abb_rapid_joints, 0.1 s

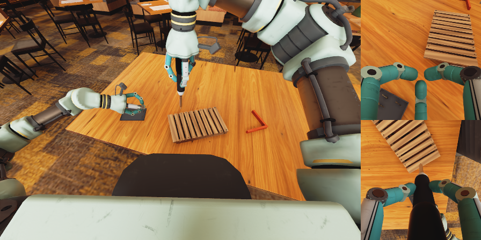R joints 104 11 -75 90 -124 133 80, 460 9 341, -1 3 -100, -69 73 3, 22, tips 0 -17 146, 20 11 147, -16 8 147. L joints 47 64 -56 110 -87 46 -110, 505 195 150, 36 -77 -53, -65 -61 45, 12, tips 0 14 132, 12 -7 132, -12 -7 133. Torso joints 333. Base. Camera 99 4 598, 58 1 -81, 2 -100 0
T_ROB_R: MoveAbsJ [103.9,11.0,-75.5,89.6,-124.4,132.8,80.4], vmax, fine, tool0;
T_ROB_R: g_MoveTo 22.2;
T_ROB_R: Set_thumb [0.0,-16.9,145.7];
T_ROB_R: Set_index [19.8,11.1,146.7];
T_ROB_R: Set_middle [-15.8,8.1,146.8];
T_ROB_L: MoveAbsJ [47.4,63.9,-56.3,109.9,-87.3,46.4,-110.5], vmax, fine, tool0;
T_ROB_L: g_MoveTo 12.0;
T_ROB_L: Set_thumb [0.0,14.0,132.5];
T_ROB_L: Set_index [12.2,-6.7,132.5];
T_ROB_L: Set_middle [-12.1,-7.0,132.6];
Set_torso [333.3];
Set_base [0.0,0.0,0.0];

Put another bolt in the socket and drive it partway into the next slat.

T_ROB_R: MoveAbsJ [101.5,21.2,-75.0,100.9,-122.9,132.4,75.0], vmax, fine, tool0;
T_ROB_R: g_MoveTo 7.5;
T_ROB_R: Set_thumb [2.0,0.1,136.8];
T_ROB_R: Set_index [-9.2,-4.8,127.7];
T_ROB_R: Set_middle [9.1,-1.9,130.9];
T_ROB_L: MoveAbsJ [59.5,62.6,-65.7,107.7,-110.4,60.7,-89.5], vmax, fine, tool0;
T_ROB_L: g_MoveTo 12.5;
T_ROB_L: Set_thumb [0.0,13.3,133.0];
T_ROB_L: Set_index [12.4,-6.8,132.5];
T_ROB_L: Set_middle [-12.5,-7.3,132.6];
Set_torso [335.0];
Set_base [0.0,0.2,0.0];
